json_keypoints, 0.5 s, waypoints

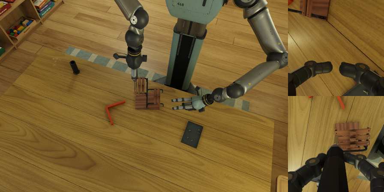R 536 -155 347, 3 -3 -100, -93 -35 -2, 21, tips 0 -22 144, 23 77 145, 0 17 145, -23 78 145. L 492 134 108, 15 -62 -77, -39 68 -62, 9, tips 0 14 129, 23 -103 129, 0 -12 131, -23 -102 129. Base. Camera 1106 123 1143, -50 -20 -85, -37 93 0
{"right": {"points": [532.0, -151.0, 467.4, 554.8, -147.7, 347.8, 516.2, -162.3, 347.1], "thumb": [0.0, -21.6, 144.2], "index": [23.0, 77.2, 145.2], "middle": [0.0, 17.3, 145.1], "ring": [-23.0, 77.5, 145.0]}, "left": {"points": [473.2, 208.5, 200.0, 486.1, 143.8, 98.7, 497.4, 124.4, 116.6], "thumb": [0.0, 13.9, 128.6], "index": [23.0, -102.9, 128.9], "middle": [0.0, -12.5, 130.6], "ring": [-23.0, -102.3, 129.3]}, "base": [0.0, 0.0, 0.000]}

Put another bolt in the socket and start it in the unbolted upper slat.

{"right": {"points": [531.2, -150.4, 467.5, 547.4, -149.6, 347.9, 522.4, -159.0, 347.4], "thumb": [0.0, -0.8, 135.4], "middle": [0.0, -12.6, 130.2], "ring": [-23.0, 78.1, 145.3]}, "left": {"points": [503.4, 209.0, 188.9, 506.0, 168.9, 74.9, 530.1, 156.3, 83.5], "thumb": [0.0, 13.3, 128.6], "index": [23.0, -103.0, 129.2], "middle": [0.0, -11.8, 130.5], "ring": [-23.0, -102.5, 129.1]}, "base": [0.1, -0.1, 0.000]}
